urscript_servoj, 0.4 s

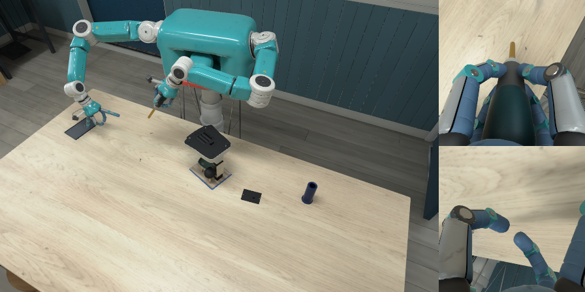R joints 30 89 -57 97 -65 56 -14, 352 -455 78, -1 40 -91, -96 -25 -10, 12, tips 0 -13 111, 96 0 108, 0 13 111, -96 0 109. L joints 85 28 -61 104 -91 66 -18, 377 -92 319, 1 -57 -82, -34 -77 53, 22, tips 0 17 123, 16 0 123, 0 -19 122, -18 0 122. Torso joints 469. Base. Camera 1212 430 1079, -64 -21 -74, -29 96 -1
servoj([0.5163, 1.5500, -1.0003, 1.7003, -1.1421, 0.9861, -0.2366]) # right
rq_move(231) # right
set_thumb([0.000, -0.013, 0.111]) # right
set_index([0.096, 0.000, 0.108]) # right
set_middle([0.000, 0.013, 0.111]) # right
set_ring([-0.096, 0.000, 0.109]) # right
servoj([1.4895, 0.4914, -1.0650, 1.8148, -1.5895, 1.1557, -0.3084]) # left
rq_move(210) # left
set_thumb([0.000, 0.017, 0.123]) # left
set_index([0.016, 0.000, 0.123]) # left
set_middle([0.000, -0.019, 0.122]) # left
set_ring([-0.018, 0.000, 0.122]) # left
set_torso([0.469])
set_base([0.000, 0.000, 0.0000])

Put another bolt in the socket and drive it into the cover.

servoj([0.4683, 1.5733, -0.9688, 1.6628, -1.2502, 0.9953, -0.9865]) # right
set_index([0.097, 0.000, 0.108]) # right
servoj([1.4918, 0.4929, -1.0625, 1.8151, -1.5872, 1.1571, -0.3079]) # left
rq_move(240) # left
set_thumb([0.000, -0.006, 0.109]) # left
set_index([-0.016, -0.006, 0.100]) # left
set_middle([0.002, 0.014, 0.099]) # left
set_ring([0.010, -0.006, 0.105]) # left
